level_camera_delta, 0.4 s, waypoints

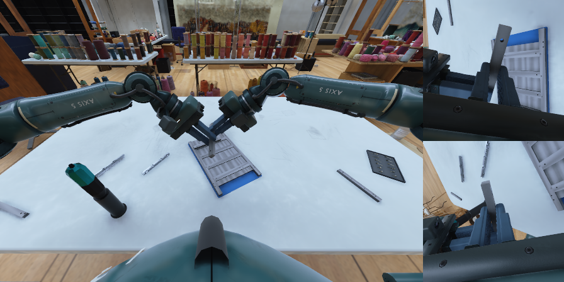R 5 272 347, -71 71 -1, 71 71 0, 10. L -6 269 308, 70 71 -1, -71 70 0, 13. Base. Head 0 42. Camera 486, 0 67 74, 100 0 0

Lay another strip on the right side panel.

R500500500501500500524 L500500500500500500487 B500500500
